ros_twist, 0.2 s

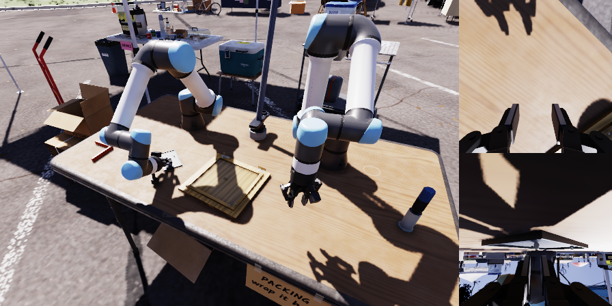R 459 -294 40, -84 -20 -50, 24 -97 0, 12. L 532 361 151, 0 0 -100, 63 -78 0, 40. Camera 1122 430 773, -70 -39 -60, -47 88 -3

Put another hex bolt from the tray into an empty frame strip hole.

right_twist: {linear: {x: 0.000, y: 0.000, z: 0.000}, angular: {x: 0.00, y: 0.00, z: 0.00}}
right_gripper: {position: 0.012}
left_twist: {linear: {x: 0.000, y: 0.000, z: 0.000}, angular: {x: 0.00, y: 0.00, z: 0.00}}
left_gripper: {position: 0.040}
